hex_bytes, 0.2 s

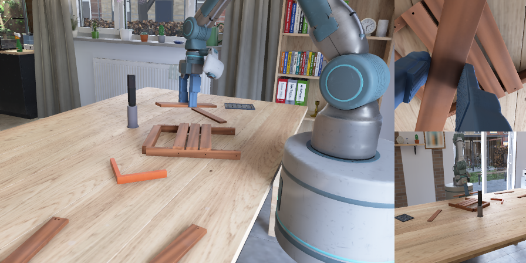R -11 271 1116, -4 98 -18, 64 -11 -76, 34. Base. Camera 405, 1 32 95, 100 -3 0

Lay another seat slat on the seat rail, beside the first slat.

70B7C289379C922506FFF800800800
